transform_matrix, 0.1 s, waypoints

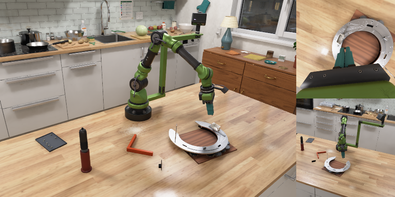R 420 165 158, 14 21 -97, 53 -84 -10, 6. Camera 1101 -796 747, -71 56 -42, 61 79 3
matrix: 0.834 0.532 0.145 0.420 0.500 -0.841 0.208 0.165 0.232 -0.101 -0.967 0.158; gripper: 0.006

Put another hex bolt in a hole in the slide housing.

matrix: 0.755 0.628 0.191 0.424 0.564 -0.769 0.301 0.187 0.336 -0.120 -0.934 0.128; gripper: 0.000
